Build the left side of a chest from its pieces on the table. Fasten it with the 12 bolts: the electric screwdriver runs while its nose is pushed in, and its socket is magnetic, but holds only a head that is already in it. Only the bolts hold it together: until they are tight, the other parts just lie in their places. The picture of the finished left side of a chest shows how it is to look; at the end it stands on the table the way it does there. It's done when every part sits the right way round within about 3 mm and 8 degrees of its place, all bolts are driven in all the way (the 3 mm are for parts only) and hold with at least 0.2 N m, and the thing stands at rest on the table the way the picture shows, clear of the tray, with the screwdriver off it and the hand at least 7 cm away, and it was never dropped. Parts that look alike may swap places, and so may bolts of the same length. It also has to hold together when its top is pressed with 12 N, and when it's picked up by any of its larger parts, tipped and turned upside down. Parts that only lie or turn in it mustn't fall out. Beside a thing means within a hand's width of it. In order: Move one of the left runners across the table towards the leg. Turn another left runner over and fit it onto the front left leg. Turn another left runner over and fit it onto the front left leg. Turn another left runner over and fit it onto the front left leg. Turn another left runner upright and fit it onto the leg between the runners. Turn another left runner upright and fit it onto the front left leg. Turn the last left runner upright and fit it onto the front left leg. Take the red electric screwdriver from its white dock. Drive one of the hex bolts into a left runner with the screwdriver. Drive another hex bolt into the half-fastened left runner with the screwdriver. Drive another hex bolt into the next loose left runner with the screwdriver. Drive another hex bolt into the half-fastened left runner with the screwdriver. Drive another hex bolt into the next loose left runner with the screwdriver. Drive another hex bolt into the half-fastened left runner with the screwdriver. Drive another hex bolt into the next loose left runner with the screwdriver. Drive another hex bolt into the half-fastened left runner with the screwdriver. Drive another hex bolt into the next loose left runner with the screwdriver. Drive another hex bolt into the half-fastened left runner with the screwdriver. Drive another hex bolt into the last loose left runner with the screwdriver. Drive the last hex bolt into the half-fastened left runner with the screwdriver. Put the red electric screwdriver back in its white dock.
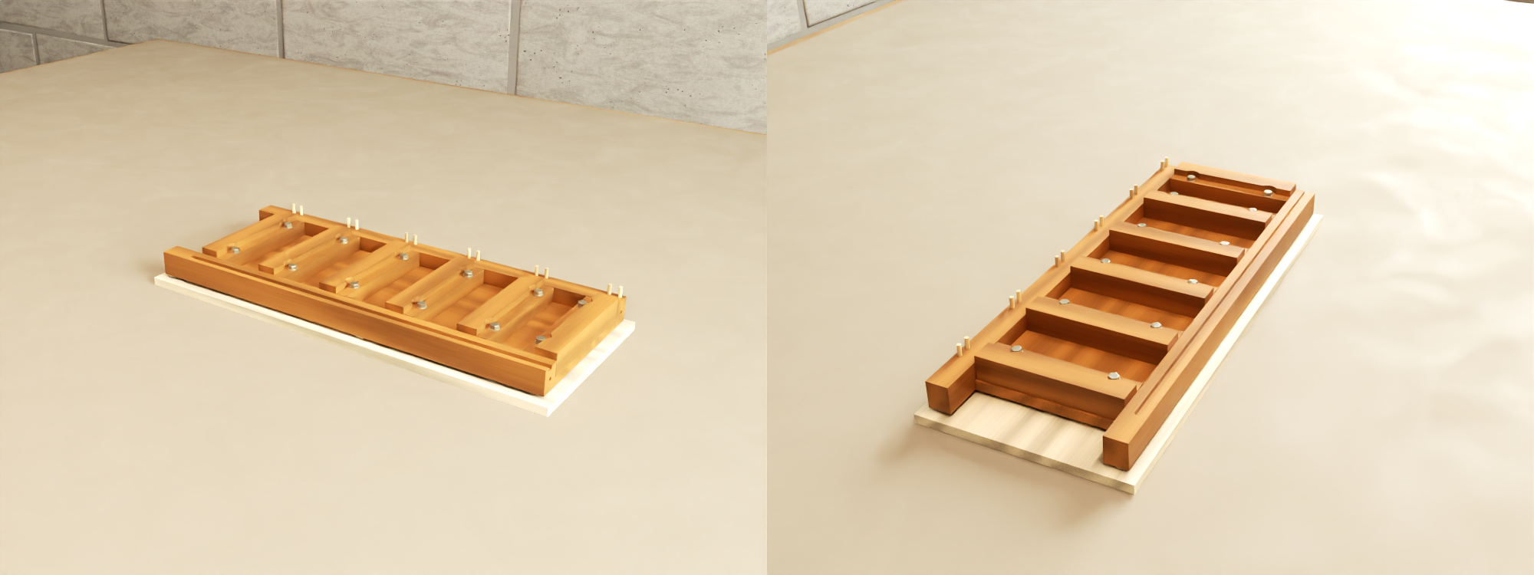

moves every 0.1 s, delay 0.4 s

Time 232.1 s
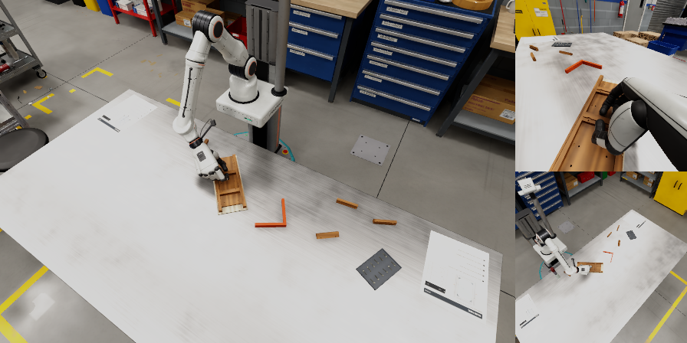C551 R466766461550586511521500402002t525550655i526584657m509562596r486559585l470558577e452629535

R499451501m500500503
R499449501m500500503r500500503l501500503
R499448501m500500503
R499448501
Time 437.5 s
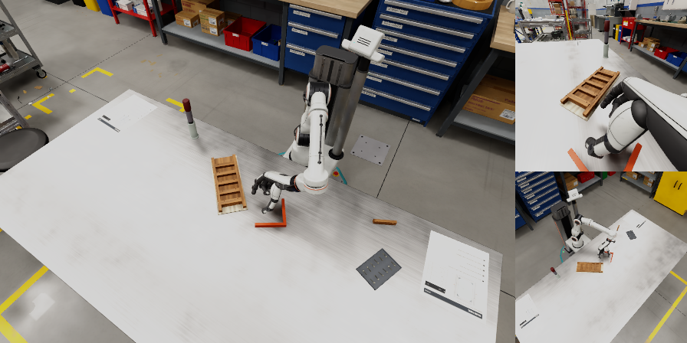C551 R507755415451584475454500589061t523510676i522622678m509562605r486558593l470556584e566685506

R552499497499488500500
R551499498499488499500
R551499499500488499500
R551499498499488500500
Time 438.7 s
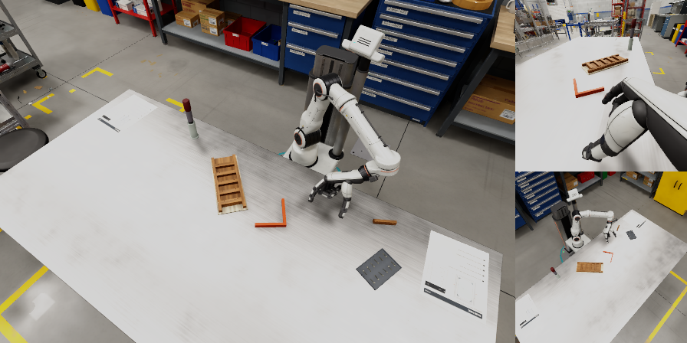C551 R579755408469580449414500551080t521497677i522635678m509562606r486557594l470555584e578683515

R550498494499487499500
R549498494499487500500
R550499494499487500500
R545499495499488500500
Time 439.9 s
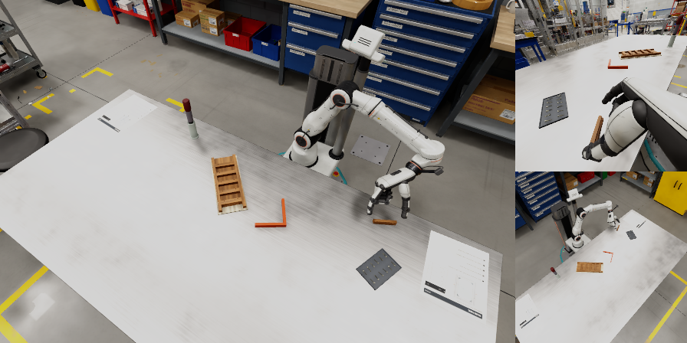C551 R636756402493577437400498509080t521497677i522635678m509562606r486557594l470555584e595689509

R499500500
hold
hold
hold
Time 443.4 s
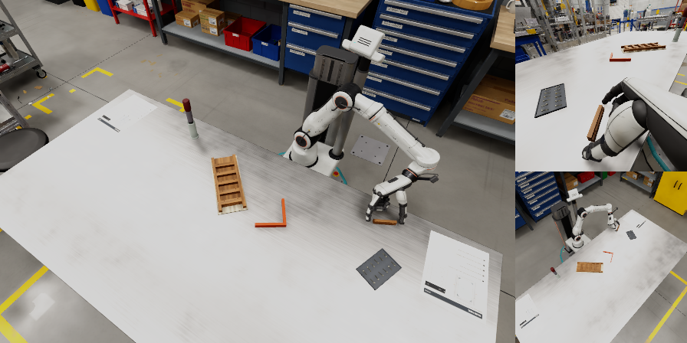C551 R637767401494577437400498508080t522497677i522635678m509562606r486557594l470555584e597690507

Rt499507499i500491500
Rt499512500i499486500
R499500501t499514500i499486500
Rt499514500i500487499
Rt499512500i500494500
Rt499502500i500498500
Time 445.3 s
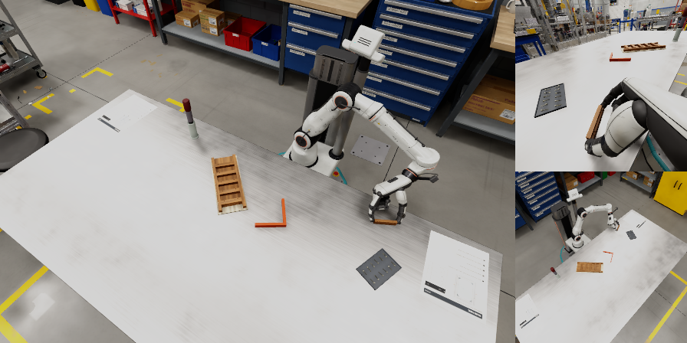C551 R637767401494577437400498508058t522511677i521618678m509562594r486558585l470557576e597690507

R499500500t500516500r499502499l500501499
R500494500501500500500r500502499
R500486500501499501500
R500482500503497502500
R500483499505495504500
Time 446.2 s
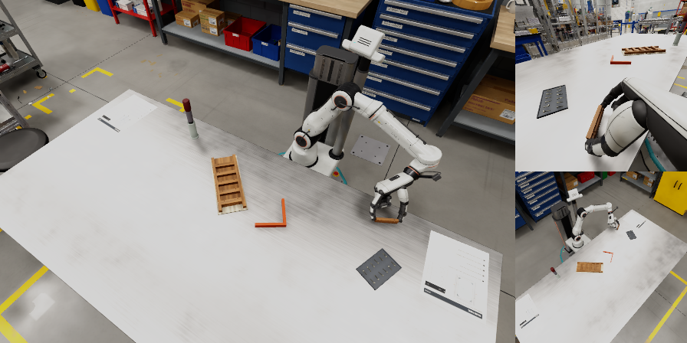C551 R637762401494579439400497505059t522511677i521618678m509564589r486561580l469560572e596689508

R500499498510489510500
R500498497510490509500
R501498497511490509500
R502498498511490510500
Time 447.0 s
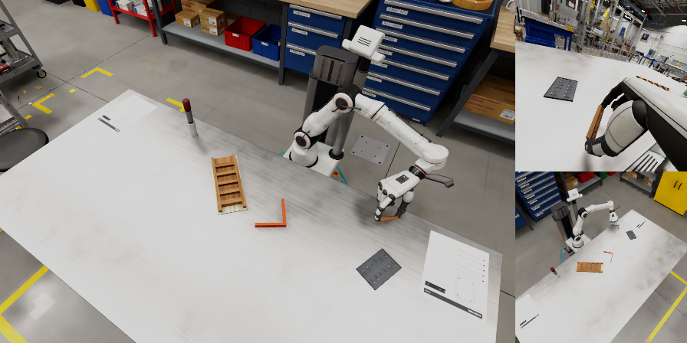C551 R637760401485592464408474471059t522511677i521618678m509564589r486561580l469560572e598691505

R501498498511490510500t501516499
R501499498511490509500
R501500498510490509500
R502500498510489509500
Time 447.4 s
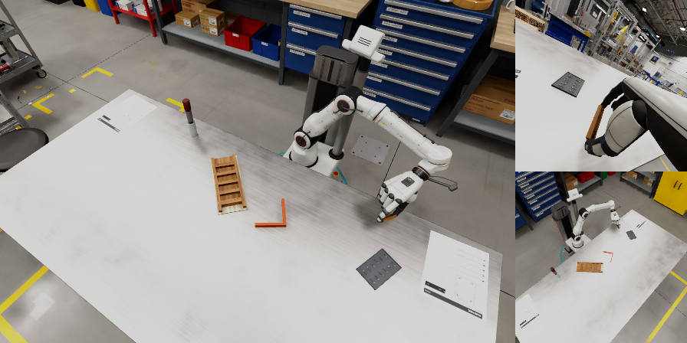C551 R638759401476594476419467452059t522511677i521618678m509564589r486561580l469560572e599692503

R502502499510489509500
R502502499511490510500
R502502499511490510500
R501502498510489509500
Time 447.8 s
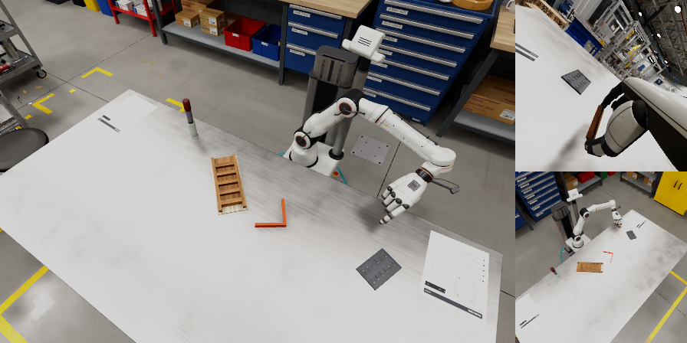C551 R638759401464593488433466434059t522511677i521618678m509564589r486561580l469560572e602694501

R501501499510489509500
R501501499511490509500
R502502499510490509500
R501502499510490509500
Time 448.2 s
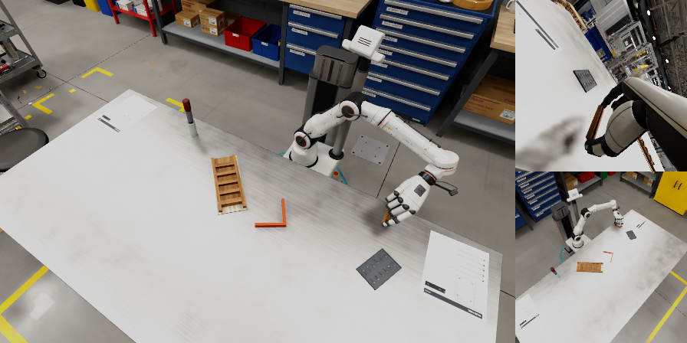C551 R638760400450587498452471417059t522511677i521618678m509564589r486561580l469560572e605696499

R502501500510489509500
R502502500511489509500
R501503500510490509500
R500503499509491508500
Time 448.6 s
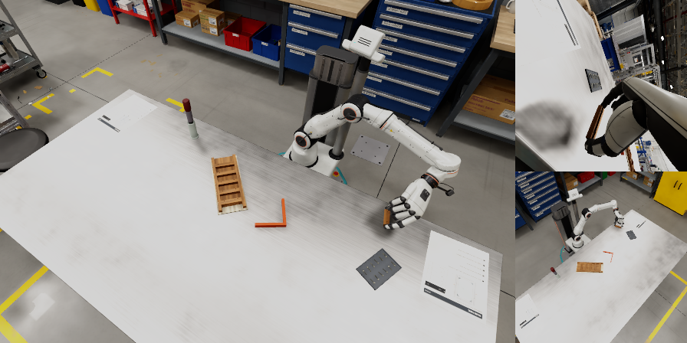C551 R638760400440580503467478408059t522511677i521618678m509564589r486561580l469560572e606698497

R500505500507493506500
R500510500505495504500
R500513501503497502500
R500512501501499501500
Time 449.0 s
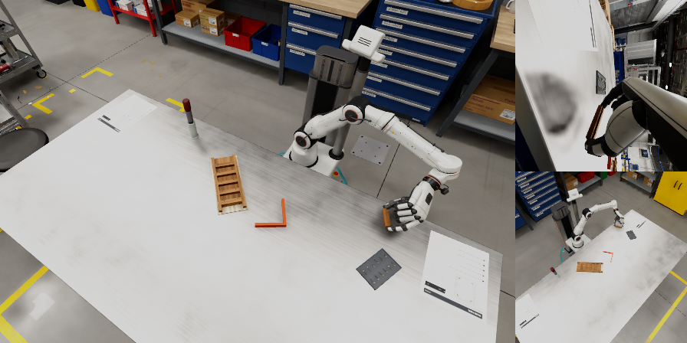C551 R638761400428569505485491401059t522511677i521618678m509564589r486561580l469560572e608699496

R499509501
R499507500500500500500
hold
hold
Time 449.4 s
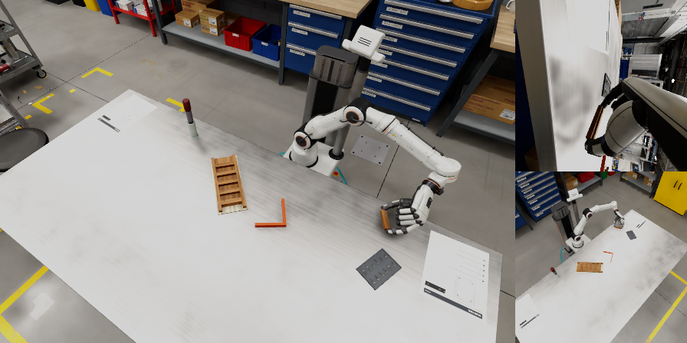C551 R638765400423564504494499400059t522511677i521618678m509564589r486561580l469560572e609700495

Rt502516500
hold
hold
hold
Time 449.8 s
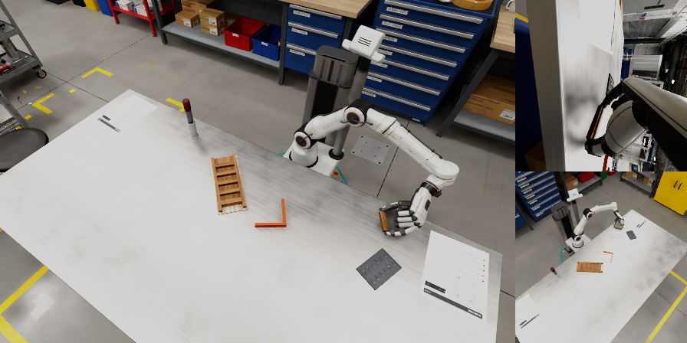C551 R638768400422563504494499400059t522511677i521618678m509564589r486561580l469560572e610701495

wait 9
Rt502514500i501486499
Rt501506500i500494500
Rt500499500i500501500
Rt500499500
Rt500498500i500502500
Rt500498500i500502500
Rt500496500i500505500m500500501r500500501l500500501
Rt500491500i500511500m500499507r500500504l500499502
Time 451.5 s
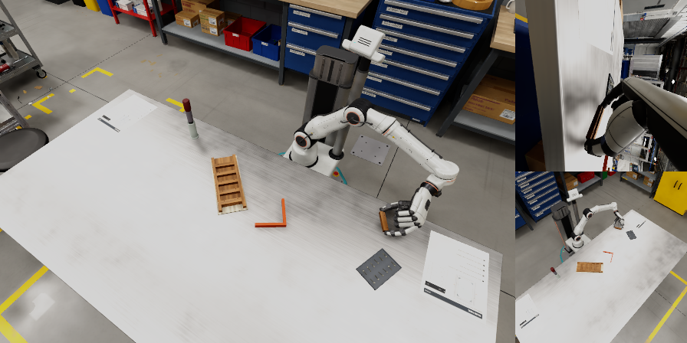C551 R638768400423563504494499400062t522509677i521619678m509564589r486561580l469560572e610701495

Rt499490500i500513500m500497510r500498505l501497507
Rt499494500i500509500m500498511r500497509l502495507
Rm500500508r500498506l501498507
Rm500501506r499501505l500500504
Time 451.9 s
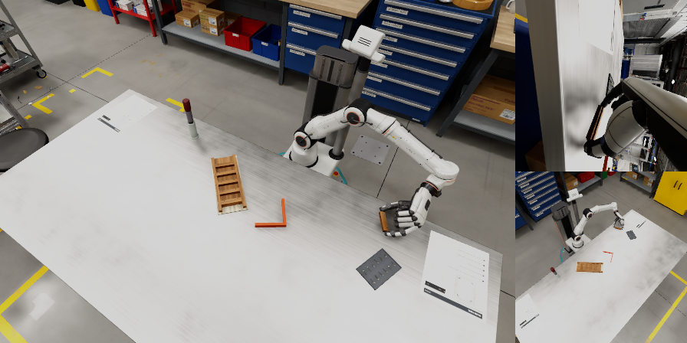C551 R638768400423563504494499400066t522506677i521623678m509564589r486561580l469560572e610701495

Rr500500503l500501504
Rm500500502r500500503
Rm500500501
Rr500499502l500500501
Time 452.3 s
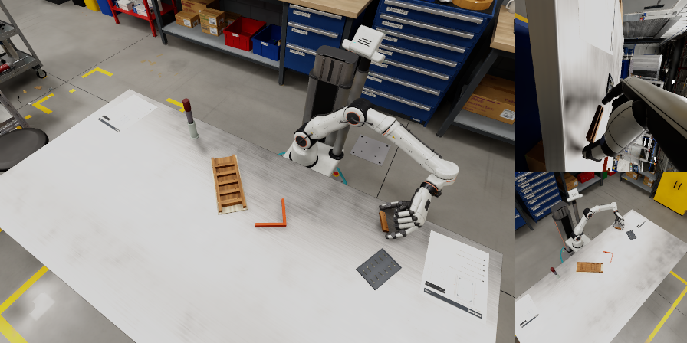C551 R638768400423563504494499400079t521498677i521634678m509562602r486558589l470555580e610701495

hold
hold
hold
hold
Rr500500501
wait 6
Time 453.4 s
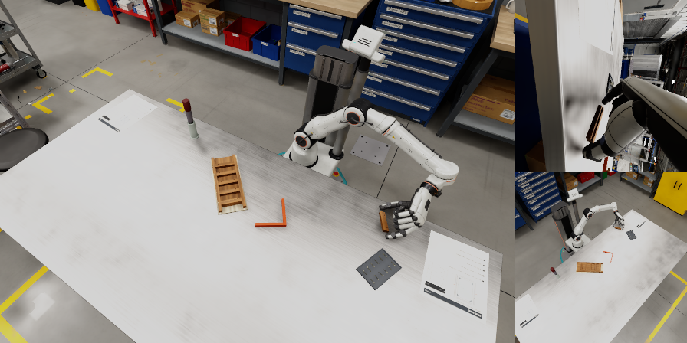C551 R638768400423563504494499400079t521498677i521634678m509562605r486557594l469556584e610701495

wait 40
R500498501
R499490500
R499482500499501499500t500502500i500498500
R498476500497504496500t500507500i500493500
R498475500494507494500t500511500i500489500
R497482499491509493500t500511500i500489500
R497491500490511492500t500510500i500489500
R497495500490512491500t500510500i500489499
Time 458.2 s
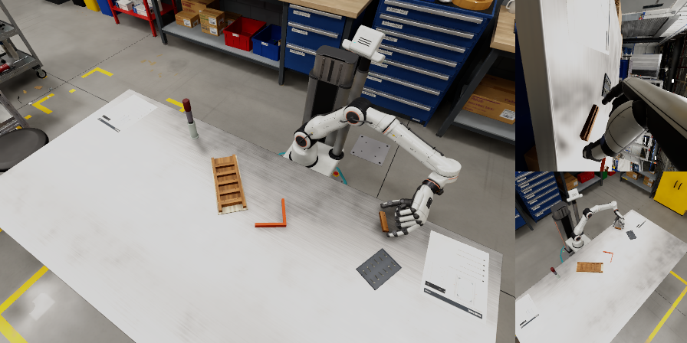C551 R638763400424564505493498400077t521499677i521633678m509562605r486557594l469556584e609700495

R497495500490512491500t500509499i500489493
R497496501490512491500t500509495i501488485
R497496501490512491500t500509489i502488480
R496496501490511492500t501510483i502490486
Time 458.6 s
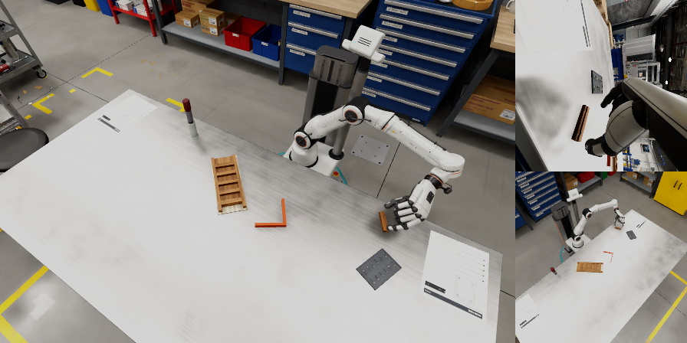C551 R638757400433574506477487404057t521512677i521619678m509562605r486557594l469556584e608699496

R496496501490511492500t501505488i502490493
R496495501490512491500t501504490i501490498
R497494501490512491500t501507494i501489500
R497494502490512491500t502511495i501495500
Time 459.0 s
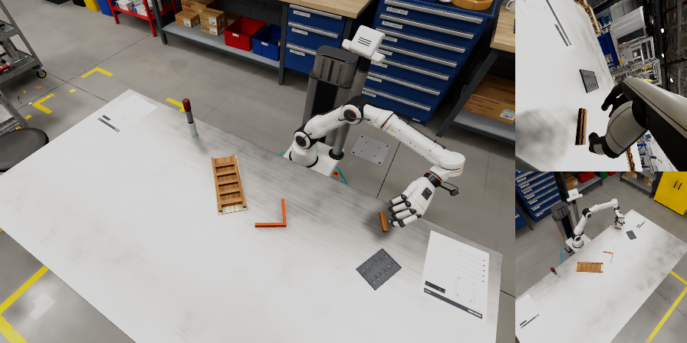C551 R638756399445583504457476413035t522525669i523601660m509562605r486557594l469556584e606698496

R496495502490512491500t502510498i501495500
R496495502490511491500t501507499i501496500
R497496502490511491500t500507500i500496500
R497497502489512491500t500498499i500499499
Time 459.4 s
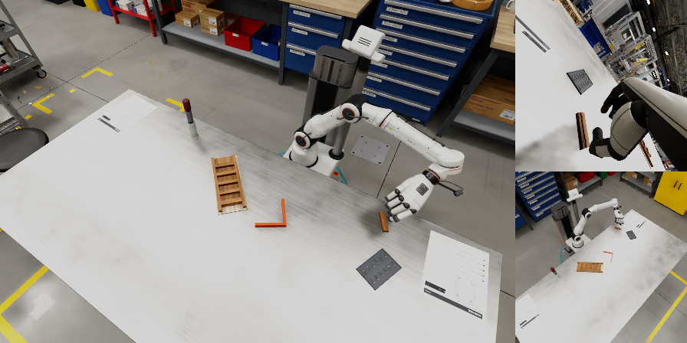C551 R637754399457590499439470426021t523533656i525590657m509562605r486557594l469556584e605697497

R497499502490512492500t500501499i500496498m500500499r500500498l501500499
R497501502490511491500t500504498i501493497m500500495r500500496l501501496
R497502502490511491500t501508497i502491496r500500496
R496501502490512491500t501508497i501493497m500500495r500500496l501501496
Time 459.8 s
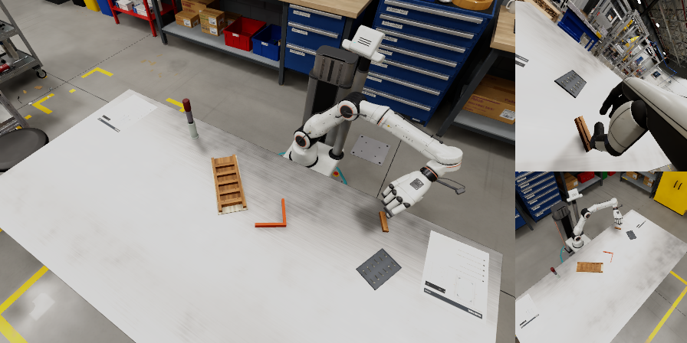C551 R637753399470595490423470444009t524544655i525585657m509562605r486557594l469556584e603695498

R497501503490512491500t501506499m500500496r500500496l501501497
R497500503490511491500t500503500i500500501m500500496r500500496l500501497
R498500503490511491500t499498503i498508504m500500503r500500503l500499502
R497501502490512491500t499497503r499501505l499499503
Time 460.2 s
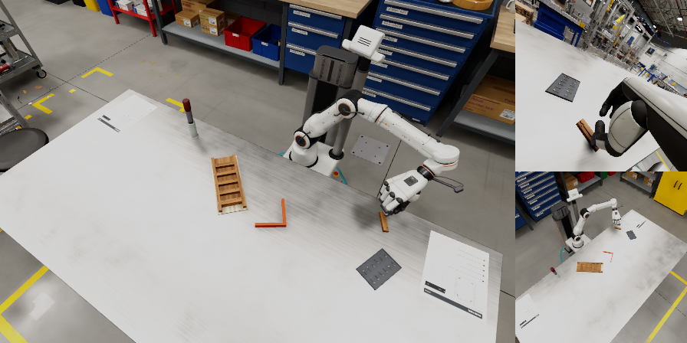C551 R637753399480596479411473463001t525548652i527578653m509562600r486557590l470557581e601694500

R497502502490512491500l500499503
R497502502490511491500m500500503r500500503l500500502
R498504503491510491500m499500503l500500502
R498512503493509493500m499500503r500499502l500500502
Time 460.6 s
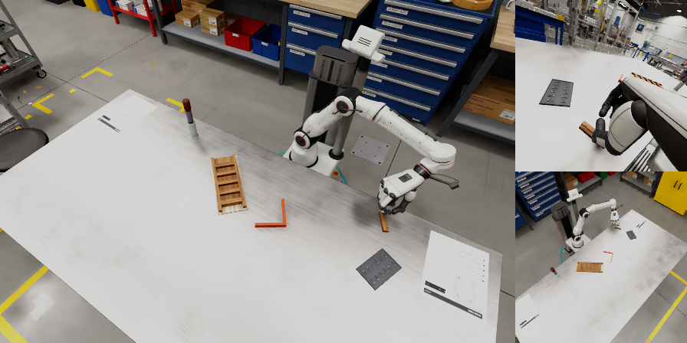C551 R636754399489593464402484487001t525550654i526582656m509562600r486557590l470557580e598692502

R498518502495507495500m500500503l500500502
R499519501497504497500l501499501
R499516500l501499501
R499511501500500499500l501499501
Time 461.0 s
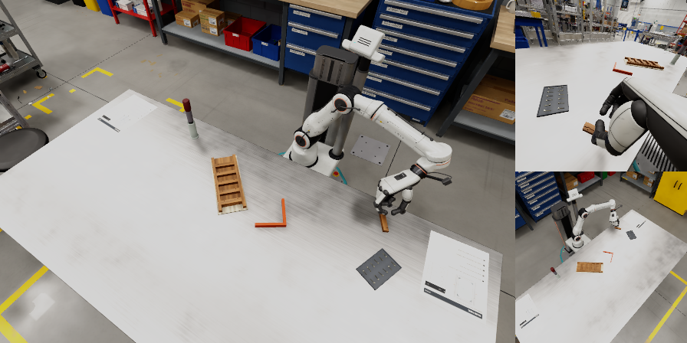C551 R636755399494588454400494502003t524549655i525584656m509562603r486557593l469556582e596691504

R499506501
R500502501
hold
hold
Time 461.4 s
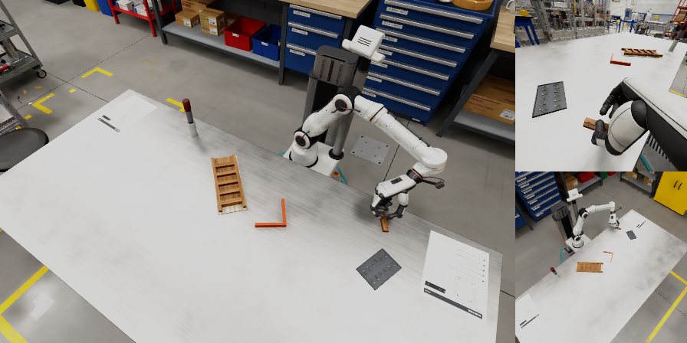C551 R636763398495587450400498508003t524549655i525585657m509561605r486557594l470556584e597691503

hold
hold
hold
hold
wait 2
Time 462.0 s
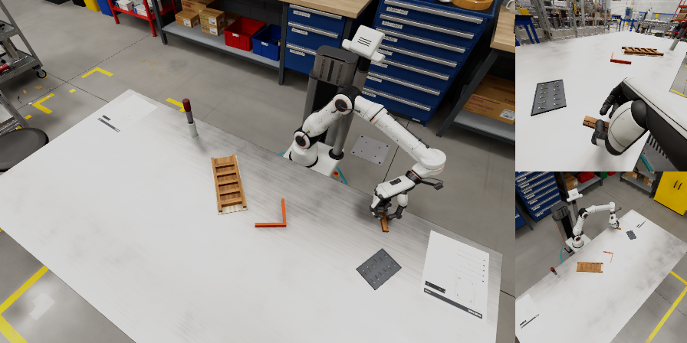C551 R636764399495587450400499508003t524549655i525585657m509561605r486557594l470555585e597691503

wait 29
R499501501
R498503501
R499504501
R499504501
R499505501
R499505500
R499505500
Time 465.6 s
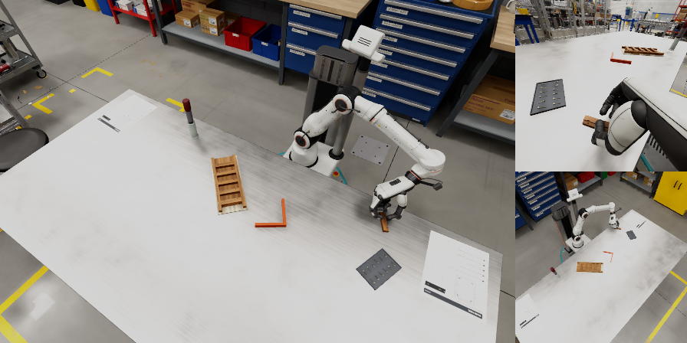C551 R635766399495587450400499508003t524549655i525585657m509561605r486557594l470555585e597691503

R499504500
R499504500
R499504500
R500503501
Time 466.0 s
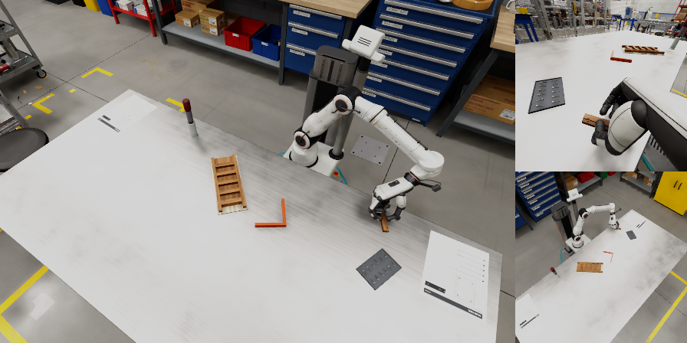C551 R635768399495587450400499508003t524549655i525585657m509561605r486557594l470555585e597691503

R499499501
hold
R499499500
hold
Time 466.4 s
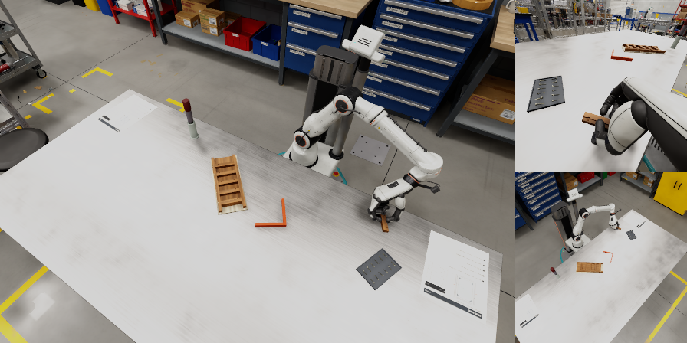C551 R635770399495587450400499508003t525549654i525585657m509561605r486557594l470555585e598691503

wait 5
Rt499499500
hold
hold
hold
Rt499500501
hold
hold
hold
Rt500502500i500497500
Rt500505500i500495500
hold
Rt500504500i501495500
Rt500500499i500499499
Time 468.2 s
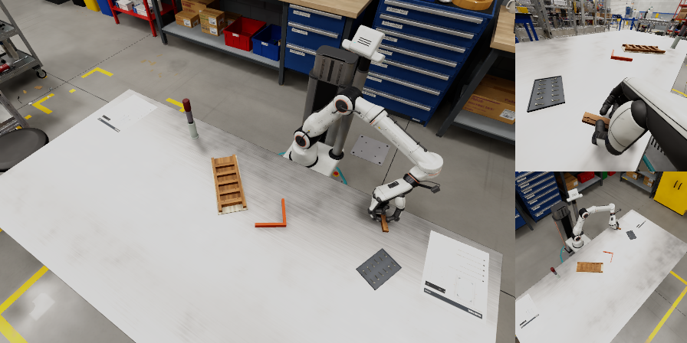C551 R635770399495587450400499508003t524549655i525585657m509561605r486557594l470555585e597691503

Rt501502498i501497498m500500498r500500497l500501498
Rt500503497i500496497m500499495r500500496l501500496
Rt500504498r500500496l501501496
Rm500500495r500500496l501501496
Rt500504499m500500495r500500496l501501496
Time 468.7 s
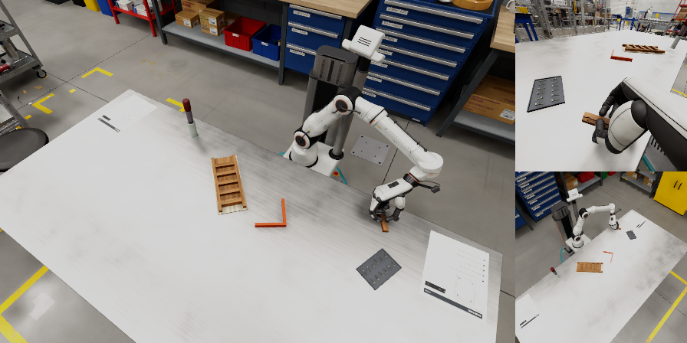C551 R635770399495587450400499508000t524551655i526581657m509561605r486557594l470555585e597691503

Rr500501496
Rm500500496r500501496l500501497
Rm500501496r500501496l500501497
Ri501496498
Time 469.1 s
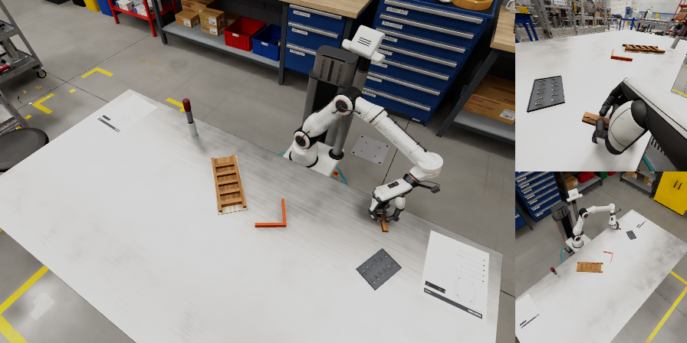C551 R635770399495587450400499508000t524551654i526581657m509561599r486557589l470557580e597691503

Rm500501497r500501497l500501498
Rm500502498r500502498
hold
Rr499502499
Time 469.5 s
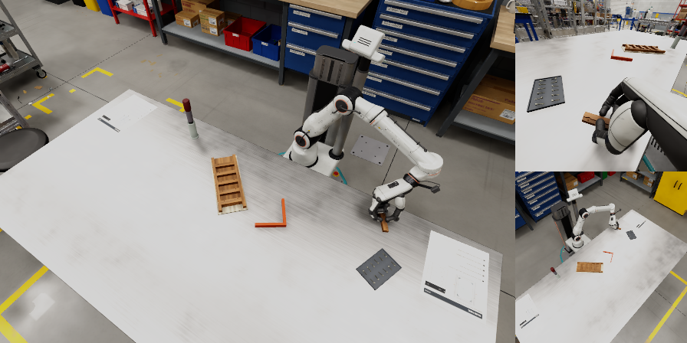C551 R635770399495587450400499508000t524551655i526581657m510562594r486558584l470558575e597691503

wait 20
R499496501
R498487501
R495479502500501500500t501504498
R488475505500502500500
R481478507500503500500
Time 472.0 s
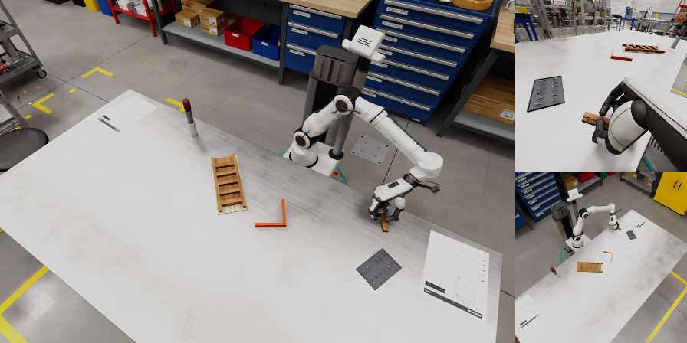C551 R635770399495587450400499508000t524551655i526581657m510564591r485560581l469559574e597691503

R475483509500505500500
R470490510500506500500
R464494514500507500500
R459497516500507501500
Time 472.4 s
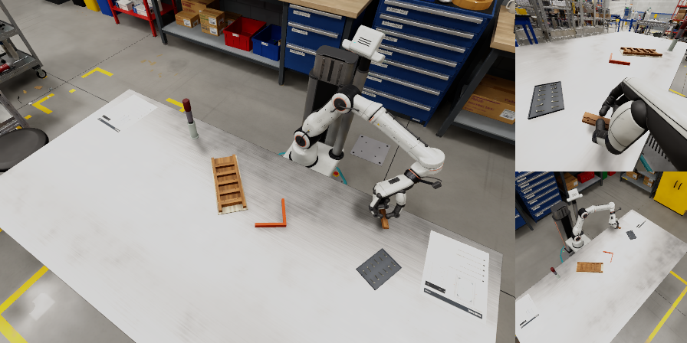C551 R633762400494587450400499509000t524551655i526581657m510564591r485560581l469559574e595690505

R455498516500508501500
R453499516501509500500
R452499518501510500500
R453500519501510501500
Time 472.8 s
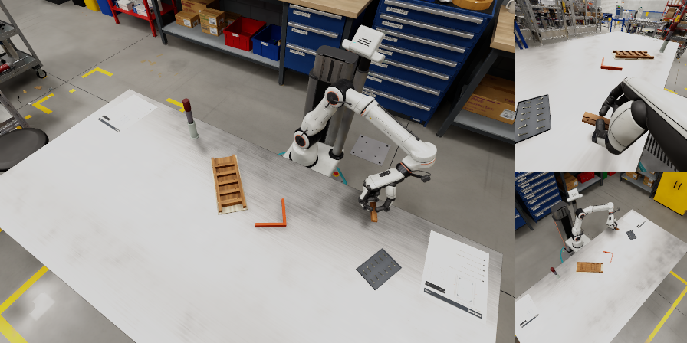C551 R620757405491587451401500517000t525551655i526581657m510564591r485560581l469559574e587686510

R451499520501510501500
R452498519501510501500
R452498519501510501500
R453499519501510501500
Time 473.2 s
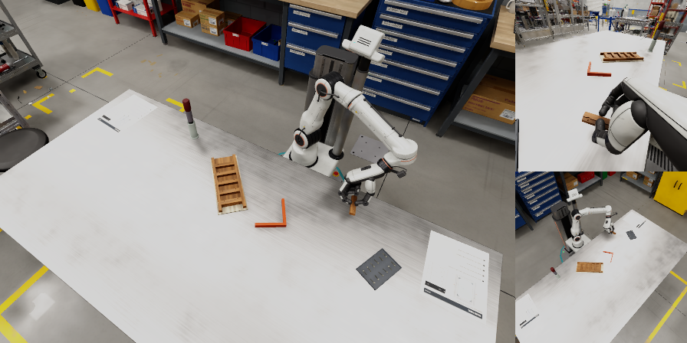C551 R600756412486587452404500528000t525551655i526581657m510564591r485560581l469559574e577683519

R453498520500510501500
R454498521500510501500
R454499522501510501500
R453499523501510501500
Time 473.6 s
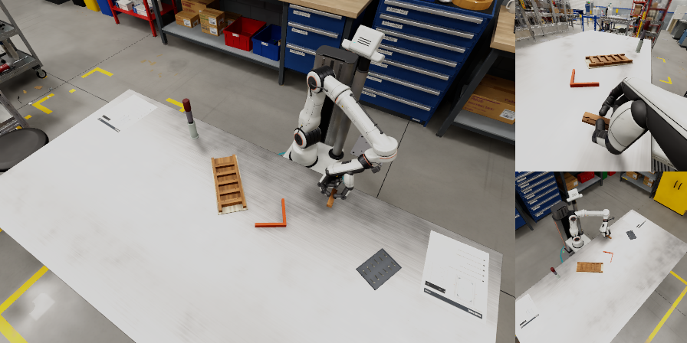C551 R578756421480587455409500541000t525551655i526581657m510564591r485560581l469559574e569681528

R454498522501510501500
R455498522501511501500
R454499523501511501500
R454500523501511501500
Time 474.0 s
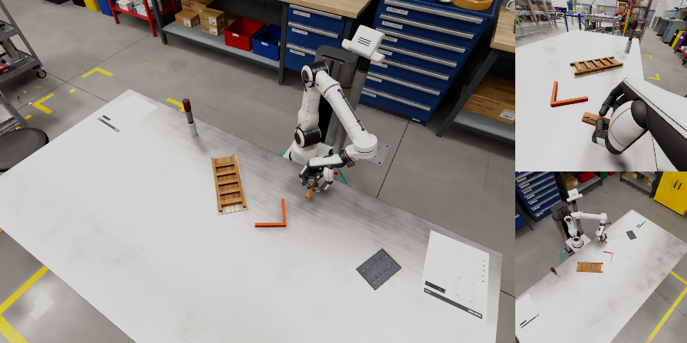C551 R558756430475587458415501553000t525551655i526581657m510564591r485560581l469559574e564682538

R454500523501511501500
R454499523501511501500
R455498524501510501500
R455498525501511501500
